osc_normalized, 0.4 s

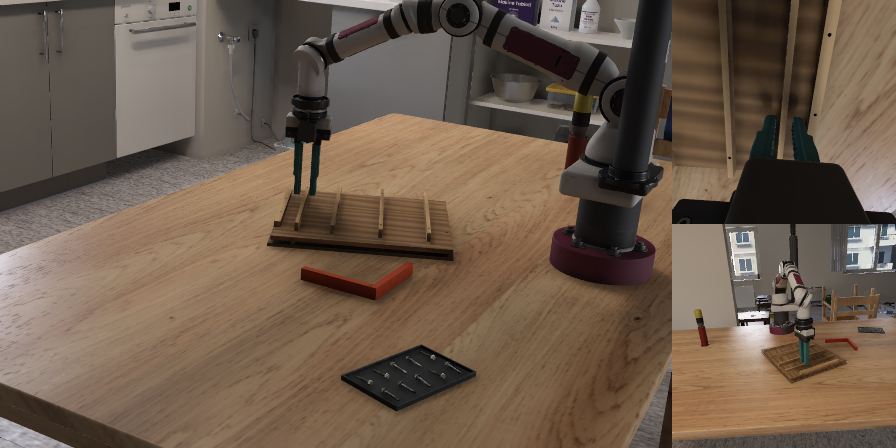R 539 84 51, 1 0 -100, 90 43 1, 17. Camera -309 1556 567, 44 -84 -32, -87 -49 6

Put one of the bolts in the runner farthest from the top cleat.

[-0.089, 0.260, 0.084, 0.052, 0.046, -0.290, 0.63]
